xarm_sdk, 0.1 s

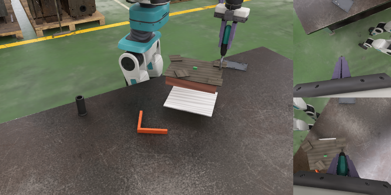R 556 -356 315, -1 -1 -100, 99 -14 -1, 27. L 399 390 262, 0 1 -100, -76 -65 0, 2. Base. Camera 673 -1458 802, -33 73 -59, 91 41 0
right.set_servo_cartesian([555.9, -355.8, 315.0, -179.3, 0.6, 81.9])
right.set_gripper_position(177)
left.set_servo_cartesian([398.9, 390.1, 261.6, -179.7, 0.7, -49.5])
left.set_gripper_position(11)
base.move(0.0, 0.0, 0.0)

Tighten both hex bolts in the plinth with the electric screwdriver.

right.set_servo_cartesian([556.4, -355.1, 315.7, -180.1, 0.3, 81.9])
right.set_gripper_position(0)
left.set_servo_cartesian([398.8, 390.5, 261.4, -179.7, 0.7, -49.5])
left.set_gripper_position(1)
